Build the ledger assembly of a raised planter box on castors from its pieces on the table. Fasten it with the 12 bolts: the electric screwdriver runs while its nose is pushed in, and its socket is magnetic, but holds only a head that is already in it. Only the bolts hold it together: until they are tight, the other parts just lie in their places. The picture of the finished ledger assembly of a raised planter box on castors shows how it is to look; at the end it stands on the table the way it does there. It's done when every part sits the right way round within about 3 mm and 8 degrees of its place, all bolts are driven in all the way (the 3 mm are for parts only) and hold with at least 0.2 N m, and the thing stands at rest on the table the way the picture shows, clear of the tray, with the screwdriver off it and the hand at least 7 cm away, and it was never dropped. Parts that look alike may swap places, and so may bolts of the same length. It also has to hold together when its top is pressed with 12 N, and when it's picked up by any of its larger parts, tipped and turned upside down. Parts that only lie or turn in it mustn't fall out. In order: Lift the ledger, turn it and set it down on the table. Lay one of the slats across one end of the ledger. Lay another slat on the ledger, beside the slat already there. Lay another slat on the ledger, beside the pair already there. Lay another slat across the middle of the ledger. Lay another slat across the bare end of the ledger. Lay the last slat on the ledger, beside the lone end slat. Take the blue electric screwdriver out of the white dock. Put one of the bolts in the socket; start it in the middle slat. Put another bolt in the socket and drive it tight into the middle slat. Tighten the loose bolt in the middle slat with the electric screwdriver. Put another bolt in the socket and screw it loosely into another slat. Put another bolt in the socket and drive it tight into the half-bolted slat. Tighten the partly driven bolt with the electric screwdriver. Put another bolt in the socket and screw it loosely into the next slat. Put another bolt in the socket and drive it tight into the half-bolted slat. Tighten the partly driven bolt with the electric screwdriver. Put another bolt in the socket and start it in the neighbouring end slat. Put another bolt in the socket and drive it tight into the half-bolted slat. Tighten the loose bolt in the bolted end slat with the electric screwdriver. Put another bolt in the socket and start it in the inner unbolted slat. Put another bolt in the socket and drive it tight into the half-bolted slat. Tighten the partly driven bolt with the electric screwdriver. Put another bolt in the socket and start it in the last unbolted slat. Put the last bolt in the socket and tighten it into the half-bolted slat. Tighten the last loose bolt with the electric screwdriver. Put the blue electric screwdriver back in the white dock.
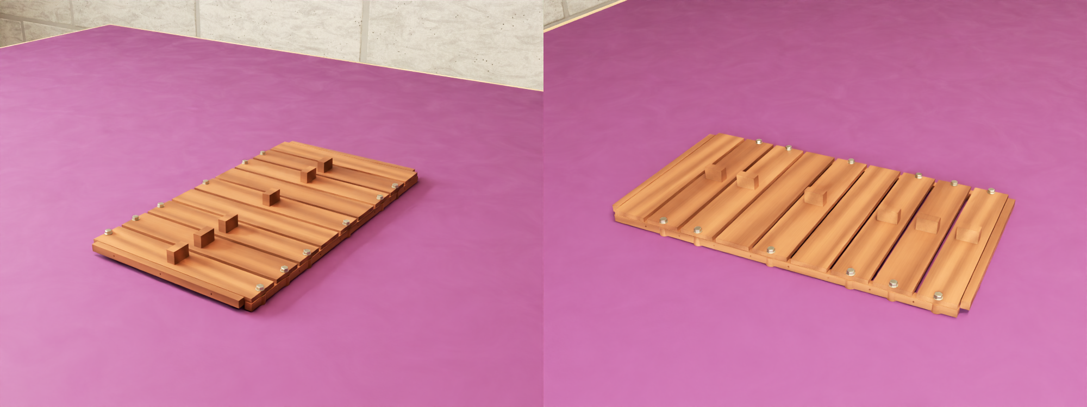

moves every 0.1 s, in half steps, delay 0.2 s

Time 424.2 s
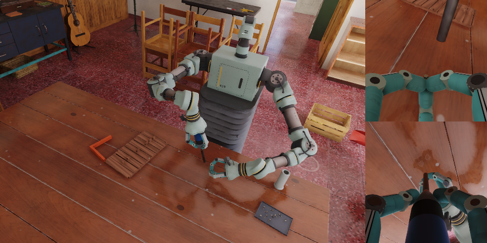C540 R537698447531595492594471515022t500482645i517509646m482509646e485662510 L552736441415544527497444583000t500508631i507496631m493496630e666704457

Rt498518491m529486481 L489492508
Rt498518491
Rt498518490
Rt498518490m530486480
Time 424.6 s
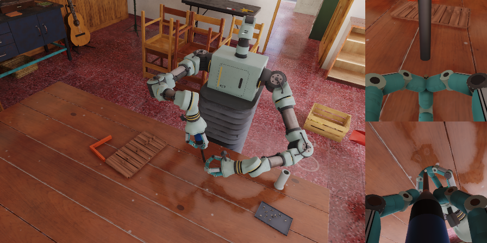C540 R537698447531595492594471515022t500482645i517509646m483509646e485662510 L547734444413540527506454589000t500508631i507496631m493496630e663706457

Rt498518490
Rt498518490
Rt498518491m529486481
Rt498518491
Rt498518490
Rt498518490m530486480
Rt498518490
Rt498518490
Rt498518491m529486481
Rt498518491
Rt498518490
Rt498518490m530486480
Rt498518490
Rt498518490
Rt498518491m529486481
Rt498518491
Rt498518490
Rt498518490m530486480
Rt498518490
Rt498518490
Rt498518491m529486481
Rt498518491
Rt498518490
Rt498518490m530486480
Rt498518490
Rt498518490
Rt498518491m529486481
Rt498518491
Rt498518490
Rt498518490m530486480
Rt498518490
R501498504t498518490
R501508504t498518491m529486481
R503516504t498518491
R503522504t498518490
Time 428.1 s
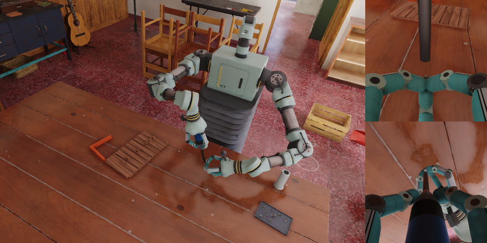C540 R537698447531595492594471515022t500482645i517509646m483509646e485662510 L547734444413541527506454589000t500508631i507496631m493496630e663706457

R502520502t498518490m530486480
R504518501t498518490i472486481
R504514501t498518490 L500496502
R505508503t498518491m529486481
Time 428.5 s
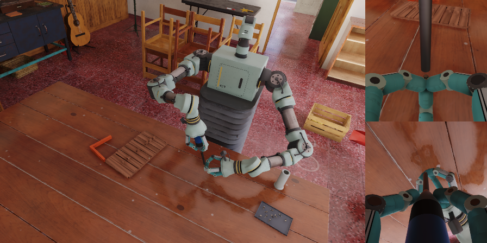C540 R538702447530595492594471515022t500482645i517509646m483509646e485665510 L547734444413541527506454589000t500508631i507496631m493496630e663706457

R503504504496490501500t498518491e506512497
R503500504487456504500t498518490m530486480
R501500504477420506500t498518490 Lt500498499m502501499
R500498502469396509500t498518490 Li497503498
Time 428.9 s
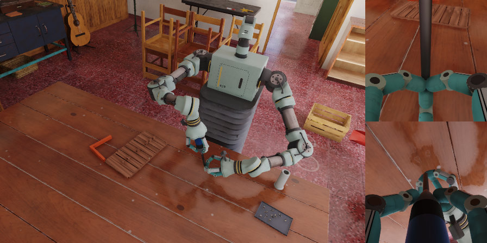C540 R538704447531595492594471518022t500482645i517509646m483509646e485667510 L547734444413541527506454589000t500508631i507496631m493496630e663706457

R500498500473412508500t498518490 Lt500497498i496503497m503502498
R500498502492478503500t498518490 Lt500496498i495504497m504503498
R501496506513546496500t498518490 Lt500498499i497503498m503501499
R501496506529594491500t498518490
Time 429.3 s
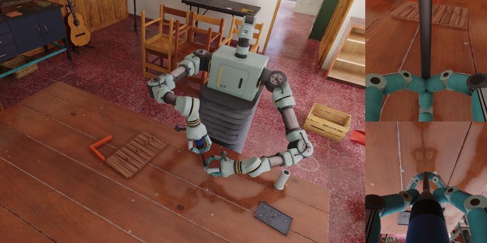C540 R538704446530595493572482567022t500482645i517509646m483509646e485664510 L547734444413541527506454589000t500508632i506496632m493496631e663706458

R499498506533610489500t498518490
R501498504535612488500t498518491 Lt500497498i496503497m503502498
R501498504533608489500t498518490e510534496
R501496506531598491500t498518491m529486481
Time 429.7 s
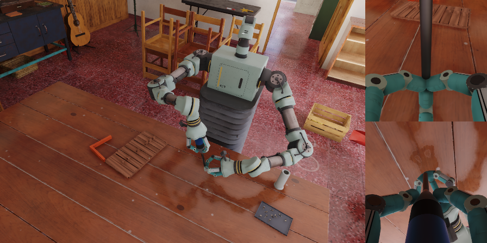C540 R538704447531595492594472520022t500482645i517509646m483509646e485666510 L547734444413541527506454589000t500508632i506496632m493496631e663706457

R501498506521570492500t498518490m529486480
R501496504502506500500t498518491m529486481
R500496502483444505500t498518490
R498496500471402509500t498518491
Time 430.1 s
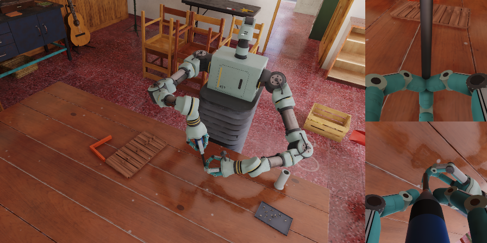C540 R538704447531595491588468465022t500482645i517509646m483509646e486671509 L547734444413541527506454589000t500508632i506496632m493496631e663707457

R500496502471404509500t498518491 Li497503497
R500496502483444505500t498519490m530486480
R499496504496488501500t498519490
R499496504t498519490
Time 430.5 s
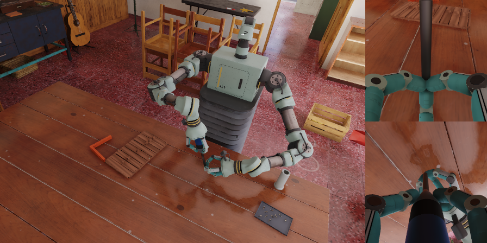C540 R538704447531595492594471516022t500481645i517509646m483509646e486668510 L547734444413540527506454589000t500508632i506496632m493496631e663707457

Rt498519491m529486481
Rt498518490
Rt498519491
Rt498519490
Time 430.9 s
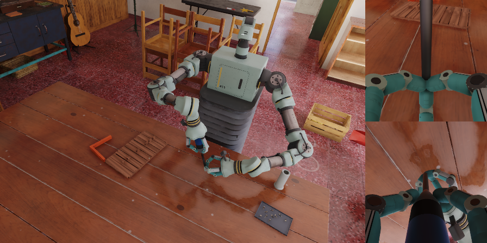C540 R538704447531595492594470516022t500481645i517509646m482509646e485667510 L547734444413540527506454589000t500508632i506496632m493496631e663707457

Rt498519490
Rt498519490
Rt498519490
Rt498519490
Rt498519490
Rt498519490
Rt498519490
Rt498519490
Rt498519490
Rt498519490
Rt498519490
Rt498519490
Rt498519490
Rt498519490
Rt498519490
Rt498519490
Rt498519490
Rt498519490
Rt498519490 Li497502498m503501499
Rt498519490 Lt500499499i499501499m501501499
Rt498519490 Lt500501500i501500500m499500500
Rt498519490 Lt500502500i502499500m498499500
Rt498519490m530486480 Lt500504500i504497500m496498500
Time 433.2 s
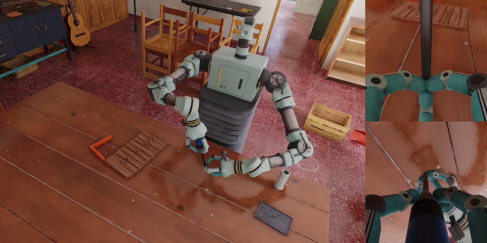C540 R538704447531595492594470516022t500482646i517509646m482509646e485667510 L547734444413540527506454589000t500508632i506496632m493496631e663707457

Rt498519490 Lt500505500i505497500
Rt498519490
Rt498519490m529487481 Lt500503500i502499500
Rt498519490 Li501499500m499499500
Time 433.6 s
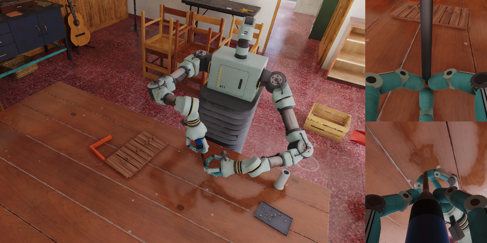C540 R538704447531595492594470515022t500482646i517509646m483509646e485667510 L547734444413540527506454589009t500513632i510493632m489495631e663707457

Rt498519490 Li501500500m499499501
R498492502t498519490m530486480 Lm499499501
R496486503t498519490 L504496501m499499501
R495478505t498519490m529486481 L510492500m499499501
R493474505t498519490 L516490497
R493476505t498519490 L516488497
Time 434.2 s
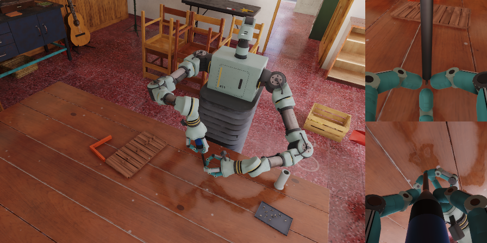C540 R538704447531595492594470516022t500482646i517509646m483509646e485667510 L547734444413541527506454589013t500515632i512493632m488493632e663707457

Rt498519490 L512492498
Rt498519490 L506494501
Rt498519490
Rt498519490
